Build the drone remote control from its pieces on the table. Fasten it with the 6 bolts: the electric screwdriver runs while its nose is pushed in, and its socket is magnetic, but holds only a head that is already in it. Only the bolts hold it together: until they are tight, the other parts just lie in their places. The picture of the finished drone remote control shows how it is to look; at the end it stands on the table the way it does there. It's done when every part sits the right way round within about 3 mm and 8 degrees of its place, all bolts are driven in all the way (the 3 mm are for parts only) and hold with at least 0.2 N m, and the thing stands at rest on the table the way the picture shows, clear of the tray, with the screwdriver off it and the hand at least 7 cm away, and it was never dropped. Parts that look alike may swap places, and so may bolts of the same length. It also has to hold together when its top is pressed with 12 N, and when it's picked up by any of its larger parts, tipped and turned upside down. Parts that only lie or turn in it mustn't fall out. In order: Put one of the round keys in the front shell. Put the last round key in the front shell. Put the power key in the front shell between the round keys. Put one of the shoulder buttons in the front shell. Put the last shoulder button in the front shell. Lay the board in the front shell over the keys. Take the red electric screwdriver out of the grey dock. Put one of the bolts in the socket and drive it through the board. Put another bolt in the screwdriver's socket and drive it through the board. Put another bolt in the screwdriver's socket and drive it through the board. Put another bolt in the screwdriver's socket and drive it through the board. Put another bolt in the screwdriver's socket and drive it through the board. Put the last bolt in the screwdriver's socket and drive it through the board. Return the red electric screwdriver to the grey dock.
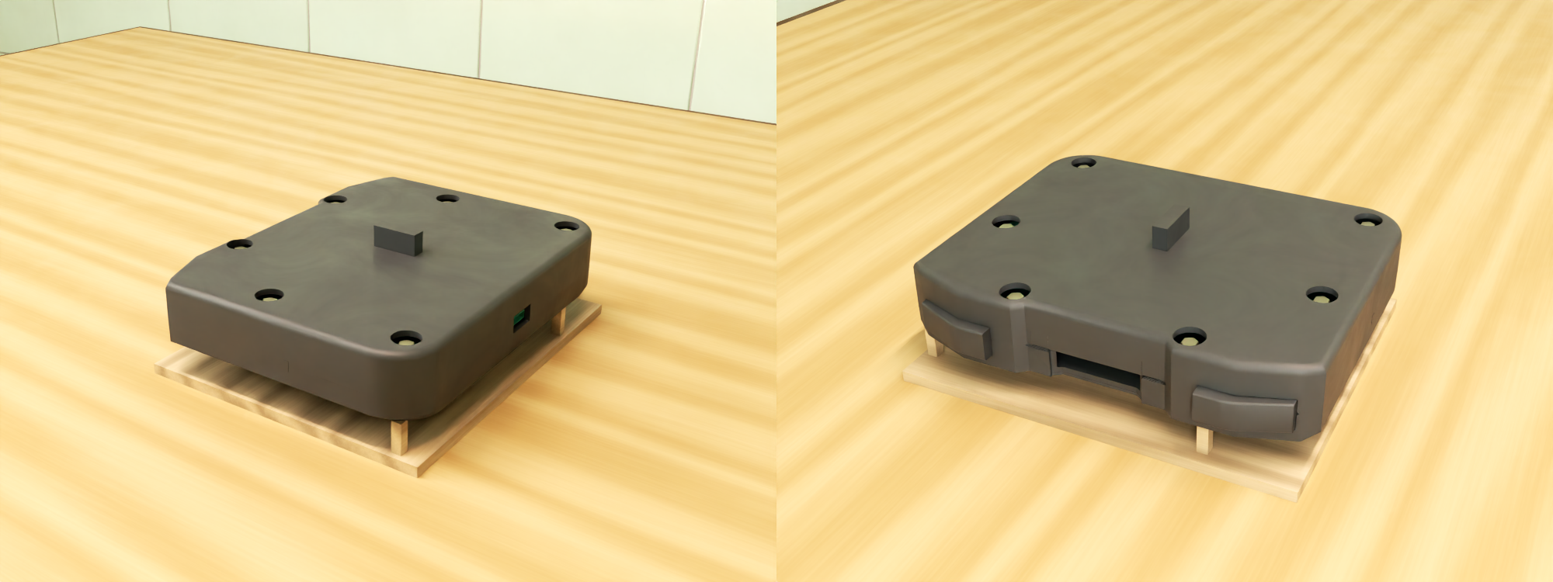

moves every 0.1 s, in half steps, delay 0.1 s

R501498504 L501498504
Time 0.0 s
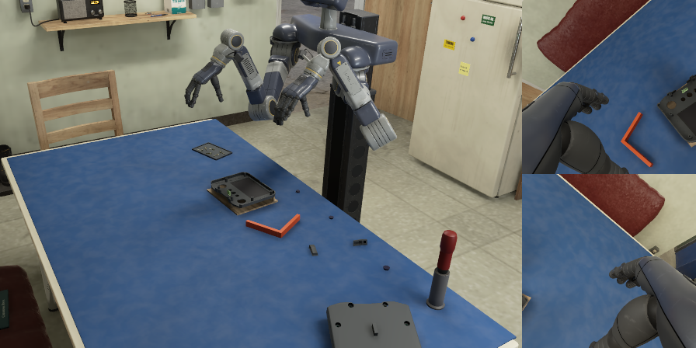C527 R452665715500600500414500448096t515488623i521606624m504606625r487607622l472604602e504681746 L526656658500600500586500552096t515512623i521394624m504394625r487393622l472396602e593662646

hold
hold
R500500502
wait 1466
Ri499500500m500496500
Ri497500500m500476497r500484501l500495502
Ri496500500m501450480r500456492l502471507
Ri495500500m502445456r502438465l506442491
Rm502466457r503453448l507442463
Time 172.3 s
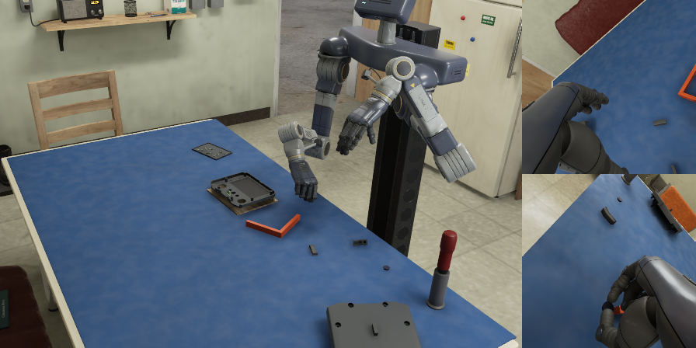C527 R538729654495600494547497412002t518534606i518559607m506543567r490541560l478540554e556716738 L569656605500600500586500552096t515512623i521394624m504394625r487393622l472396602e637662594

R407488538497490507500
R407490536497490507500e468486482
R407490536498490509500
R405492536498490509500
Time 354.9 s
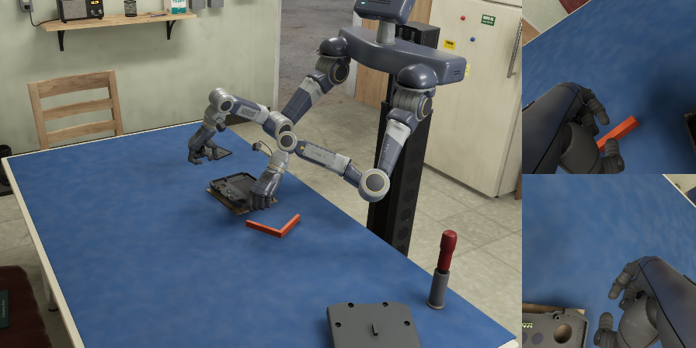C527 R454710682523596516406526480009t518530606i518564608m507543574r490540566l479539559e518691725 L502727630495600502561501580009t518470606i518436608m506457574r490460566l479461559e592698623

L569486434502512502500
L569486432502514502500e582512493
L570484430502516502500
L570480430503516504500
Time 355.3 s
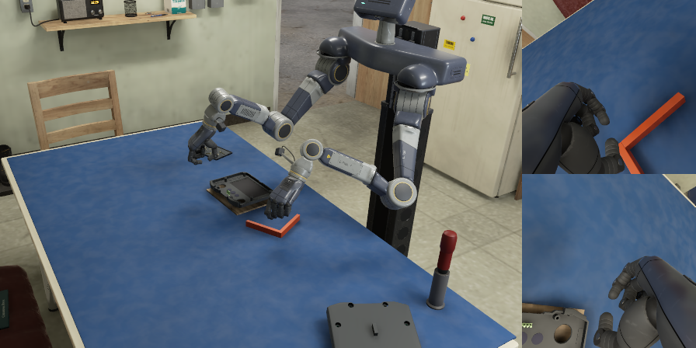C527 R454710682523596516406526480009t518530606i518564608m507543574r490540566l479539559e518690725 L517724615494600505568500573009t518470606i518436608m506457574r490460566l479461559e611703619

L569478432503516504500e568502495
L567474433500518502500
L565466433500522502500
L563456433498524502500
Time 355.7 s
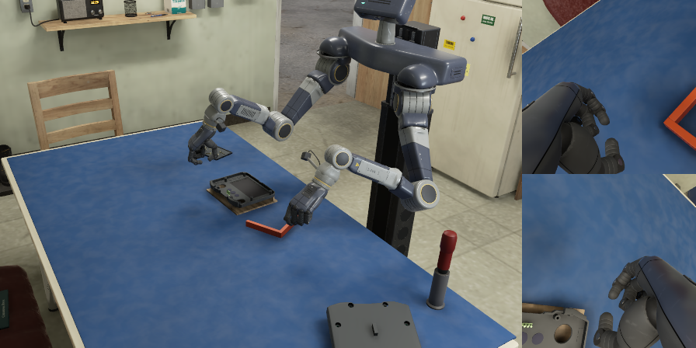C527 R454710682523596516406526480009t518530606i518564608m507543574r490540566l479539559e518691725 L532720600493599507577501564009t518470606i518436608m506457574r490460566l479461559e627703619

L561450434498524500500
L556444439498526500500e534458465
L545436445498530502500
L537430450496532501500
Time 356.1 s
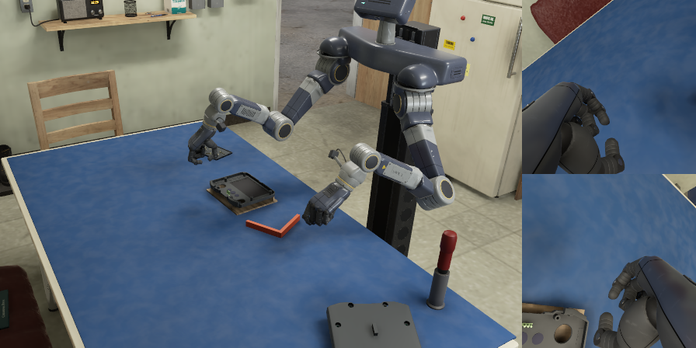C527 R454710682523596516406526480009t518530606i518564608m507543574r490540566l479539559e518690725 L545709585493599508588502548009t518470606i518436608m506457574r490460566l479461559e636697614

L528422454494534499500
L521416459494536499500
L511410470494536499500
L502406479494534499500e479424451
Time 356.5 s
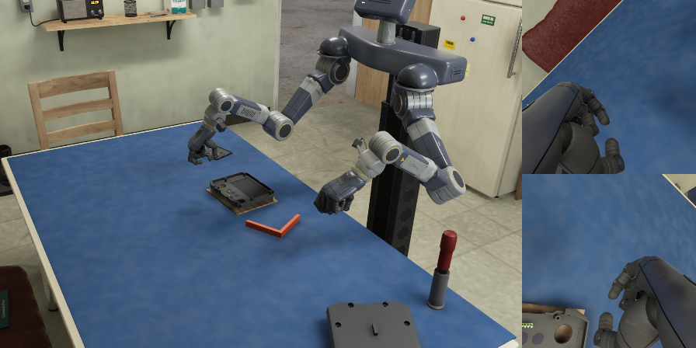C527 R454710682523596516406526480009t518530606i518564608m507543574r490540566l479539559e518690725 L552693574495600505597504524009t518470606i518436608m506457574r490460566l479461559e638685604

L494410489493532497500
L489418494493528497500
L485434497496522499500
L488450500496516499500
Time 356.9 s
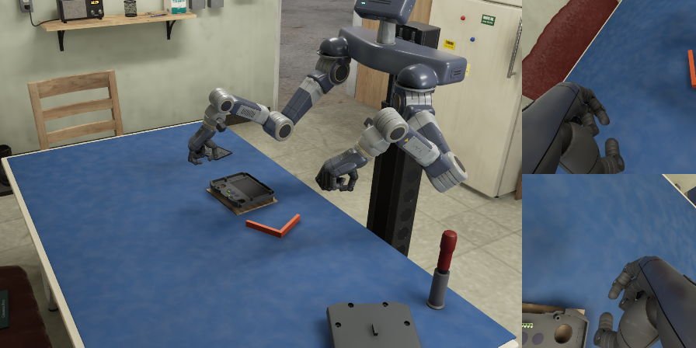C527 R454710682523596516406526480009t518530606i518564608m507543574r490540566l479539559e518691725 L551674570497600502600503499009t518470606i518436608m506457574r490460566l479461559e632669595

L493472503498508498500
hold
hold
L502498502
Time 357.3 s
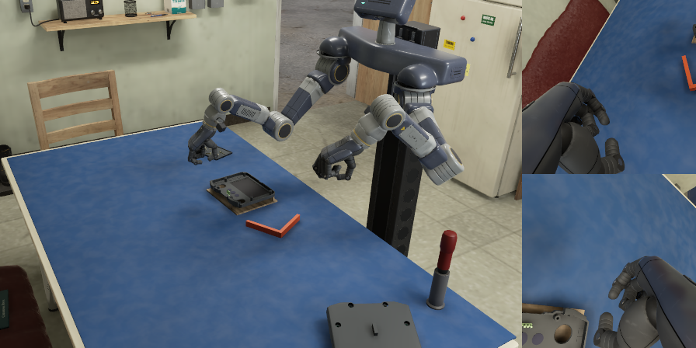C527 R454710682523596516406526480009t518530606i518564608m507543574r490540566l479539559e518691725 L549667570498600500600502492009t518470606i518436608m506457574r490460566l479461559e628663593

hold
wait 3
Lt500500501i500499502
Lt500506508i499492510m500499510
Lt501519516i500478516m499491530
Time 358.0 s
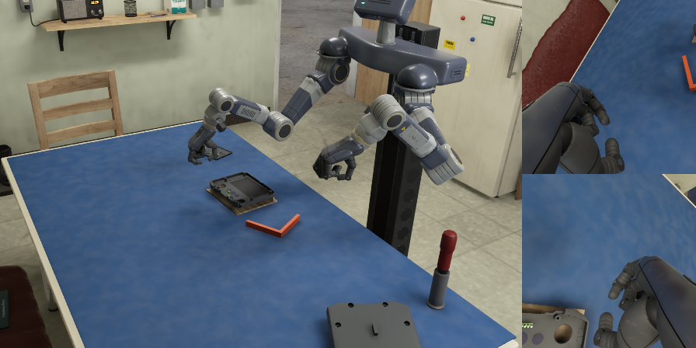C527 R454710682523596516406526480009t518530606i518564608m507543574r490540566l479539559e518691725 L549667570498600500600502492010t518471607i518435610m506457574r490460566l479461559e629663593

Lt499533516i504466513m499464546
Lt498534509i504469505m500442539
L501498504t498523501i506482500m501454520
Lt498510498m502473502
